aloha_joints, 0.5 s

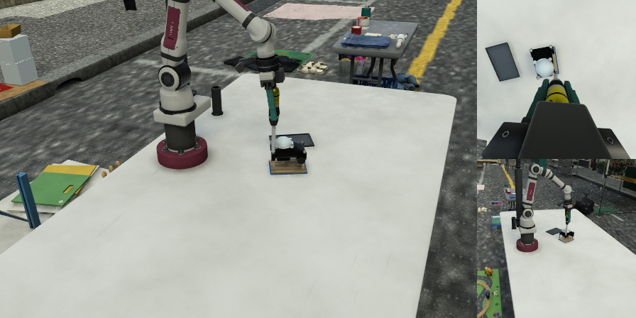R joints 0 5 121 -12 54 -26, 332 10 965, 13 4 -99, 17 -99 -1, 31. Camera 815 -1242 1535, -39 79 -47, 91 42 -4
[-0.006, 0.086, 2.116, -0.201, 0.940, -0.446, 0.38]

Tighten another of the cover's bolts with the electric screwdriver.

[-0.010, 0.093, 2.128, -0.201, 0.907, -0.427, 0.00]
